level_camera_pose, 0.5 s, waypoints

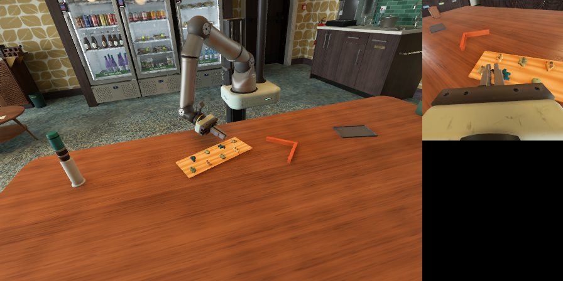R 18 475 803, 76 34 -56, -59 0 -81, 6. Base. Camera 522, -4 53 85, 100 8 0
R504619451576534444441500419006 B500500500

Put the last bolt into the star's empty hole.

R510619453576534444441500419003
